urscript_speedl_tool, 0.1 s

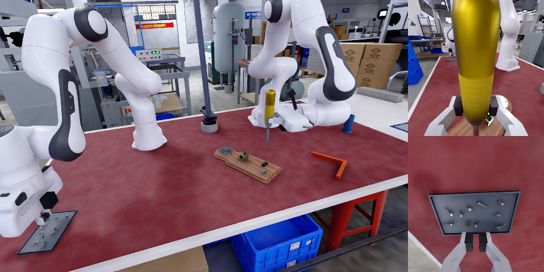R -506 461 445, 0 100 0, -4 0 100, 8. L 233 296 730, -100 0 -1, -1 0 100, 34. Camera 519, -2 44 90, 100 6 0

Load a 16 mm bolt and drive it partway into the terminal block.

speedl(in_tool([0.026, 0.021, 0.022, -0.06, -0.09, -1.25]), a=5) # right
rq_move(226) # right
speedl(in_tool([0.000, 0.000, 0.001, 0.00, 0.00, 0.00]), a=5) # left
rq_move(255) # left
